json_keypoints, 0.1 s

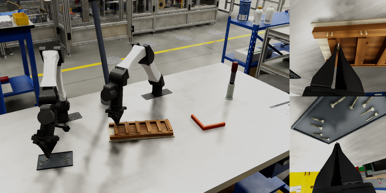R 374 -456 47, 35 -37 -86, 73 68 0, 2. L 290 -90 46, 19 -16 -97, 63 77 0, 6. Camera 1417 -640 873, -75 47 -48, 52 85 2
{"right": {"points": [331.7, -411.7, 150.2, 365.7, -463.4, 46.8, 381.6, -448.7, 46.9]}, "left": {"points": [267.8, -71.0, 161.9, 298.7, -79.7, 45.5, 282.3, -99.7, 45.6]}}

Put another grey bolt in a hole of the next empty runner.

{"right": {"points": [331.8, -411.7, 150.1, 366.3, -462.9, 46.7, 380.9, -449.3, 46.8]}, "left": {"points": [267.2, -71.5, 160.9, 297.8, -80.5, 44.6, 282.1, -99.7, 44.6]}}
